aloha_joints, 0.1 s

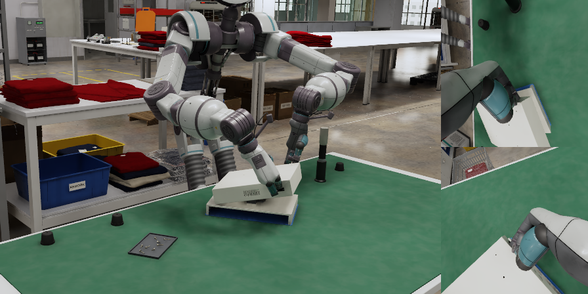R joints 77 37 -47 56 80 -74 37, 877 -305 140, -31 65 -69, 83 -17 -53, 0, tips 29 55 100, 26 60 154, 8 55 93. L joints 92 20 -86 87 82 -74 -151, 735 -122 139, 45 -56 -69, 67 -29 68, 0, tips 29 -55 100, 26 -58 153, 8 -54 93. Torso joints 500. Base. Camera 2186 -1366 715, -81 52 -26, 53 85 3
[1.610, 0.350, -1.494, 1.513, 1.438, -1.285, -2.640, 0.00, 0.029, -0.055, 0.100, 0.026, -0.058, 0.153, 0.008, -0.054, 0.093, 1.345, 0.646, -0.815, 0.976, 1.388, -1.289, 0.654, 0.00, 0.029, 0.055, 0.100, 0.026, 0.060, 0.154, 0.008, 0.055, 0.093, 0.500, 0.000, 0.000, 0.000]

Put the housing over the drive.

[1.609, 0.343, -1.492, 1.504, 1.429, -1.271, -2.645, 0.00, 0.029, -0.055, 0.100, 0.030, -0.041, 0.145, 0.008, -0.054, 0.093, 1.335, 0.642, -0.816, 0.990, 1.391, -1.285, 0.657, 0.00, 0.029, 0.055, 0.100, 0.029, 0.043, 0.146, 0.008, 0.055, 0.093, 0.501, 0.000, 0.000, 0.000]
